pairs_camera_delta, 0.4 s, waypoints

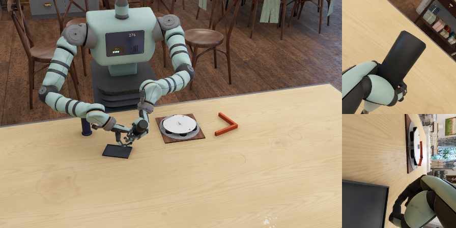R -184 142 1687, 29 96 2, 85 -27 45, 0, tips 15 33 90, 16 43 91, 5 37 59. L -160 82 1505, -79 56 -26, -59 -81 6, 0, tips 16 -43 100, 19 -51 105, 4 -37 101. Base. Camera 1050, 2 -85 -53

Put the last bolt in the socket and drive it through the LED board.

R: position x=+0 y=+0 z=+0 rotation rx=+0.0 ry=+0.0 rz=+0.0 thumb thumb_x=+0 thumb_y=+0 thumb_z=+1 index index_x=+0 index_y=-1 index_z=-1 middle middle_x=+0 middle_y=+0 middle_z=+0 | L: position x=+0 y=+7 z=+15 rotation rx=-2.1 ry=-0.2 rz=+3.5 thumb thumb_x=+1 thumb_y=-9 thumb_z=-4 index index_x=-1 index_y=+6 index_z=-2 middle middle_x=+0 middle_y=+1 middle_z=-1 | base forward=+0 left=+0 turn_left=+0.0
